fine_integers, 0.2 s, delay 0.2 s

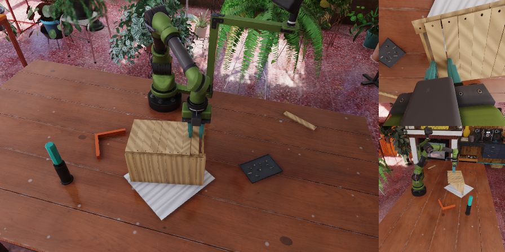R 359 241 191, 0 0 -100, 20 -98 0, 26. Camera 1028 377 887, -70 -17 -70, -25 97 2
35896,24140,19075,-31245,-3147,63,2639

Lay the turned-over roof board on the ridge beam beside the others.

35828,24016,18675,-31283,-3089,40,1860
